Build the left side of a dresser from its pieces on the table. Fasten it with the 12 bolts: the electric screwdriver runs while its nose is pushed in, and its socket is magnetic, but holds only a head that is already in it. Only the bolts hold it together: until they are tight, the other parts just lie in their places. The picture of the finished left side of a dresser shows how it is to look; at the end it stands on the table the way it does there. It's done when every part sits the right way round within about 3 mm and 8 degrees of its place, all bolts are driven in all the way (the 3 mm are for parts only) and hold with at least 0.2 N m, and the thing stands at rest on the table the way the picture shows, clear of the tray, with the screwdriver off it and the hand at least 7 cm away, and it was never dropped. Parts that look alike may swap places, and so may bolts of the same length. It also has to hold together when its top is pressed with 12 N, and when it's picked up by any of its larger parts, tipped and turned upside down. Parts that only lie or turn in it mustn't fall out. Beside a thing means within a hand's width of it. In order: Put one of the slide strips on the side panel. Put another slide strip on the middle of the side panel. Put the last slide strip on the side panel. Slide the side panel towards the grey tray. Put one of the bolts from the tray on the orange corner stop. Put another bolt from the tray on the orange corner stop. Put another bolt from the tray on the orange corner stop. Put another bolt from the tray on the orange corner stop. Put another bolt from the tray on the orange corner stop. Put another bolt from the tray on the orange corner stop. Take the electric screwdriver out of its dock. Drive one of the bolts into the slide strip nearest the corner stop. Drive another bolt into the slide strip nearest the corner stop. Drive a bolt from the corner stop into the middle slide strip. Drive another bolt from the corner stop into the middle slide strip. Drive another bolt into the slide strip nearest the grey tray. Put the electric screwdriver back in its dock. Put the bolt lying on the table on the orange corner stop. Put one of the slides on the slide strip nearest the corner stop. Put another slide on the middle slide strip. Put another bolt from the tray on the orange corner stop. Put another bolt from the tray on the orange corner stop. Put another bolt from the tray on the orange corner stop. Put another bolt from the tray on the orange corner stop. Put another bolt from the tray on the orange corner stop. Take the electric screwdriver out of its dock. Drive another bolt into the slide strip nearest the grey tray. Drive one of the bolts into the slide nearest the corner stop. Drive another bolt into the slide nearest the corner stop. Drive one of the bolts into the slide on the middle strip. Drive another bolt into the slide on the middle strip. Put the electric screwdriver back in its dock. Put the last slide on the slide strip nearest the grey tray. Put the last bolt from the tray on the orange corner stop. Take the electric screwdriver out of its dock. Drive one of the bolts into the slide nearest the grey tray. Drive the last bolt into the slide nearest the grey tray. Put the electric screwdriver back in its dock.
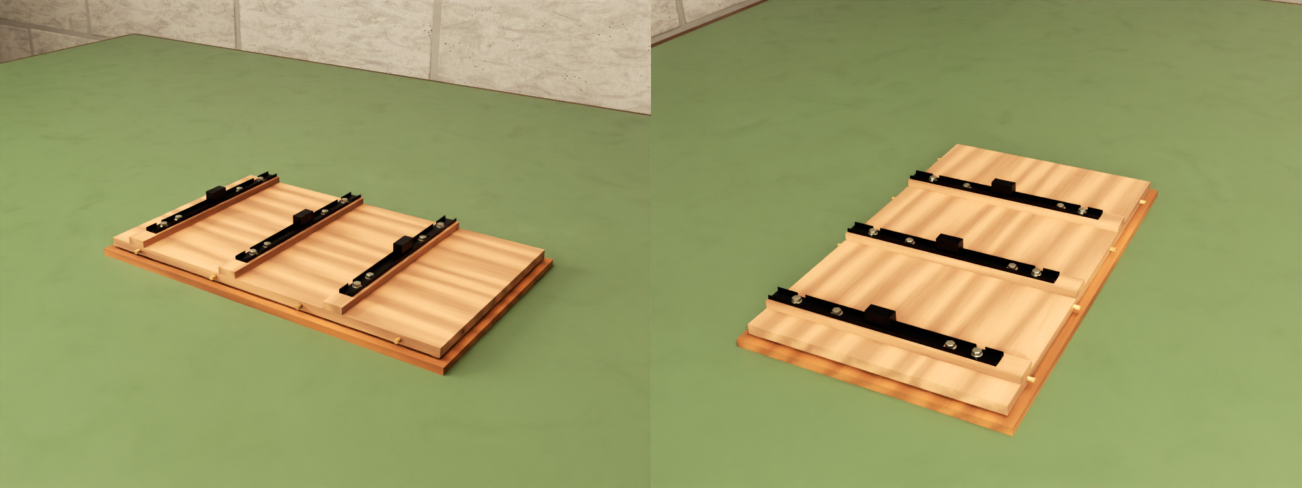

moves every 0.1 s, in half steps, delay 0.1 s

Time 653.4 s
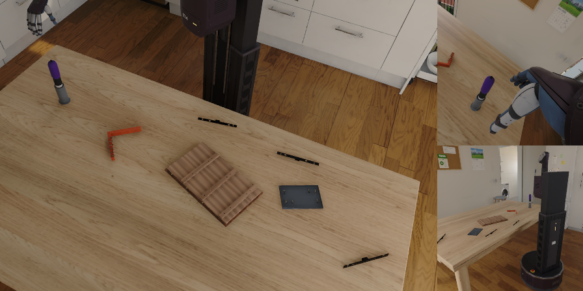C552 R350734566516596477468483407081t513489603i518589604m503590606r489590602l476588586e399686640

R498542494474530450500
R500542496472530452500
R502544496467530453500
R502544496465530457500
R502548498461530459500
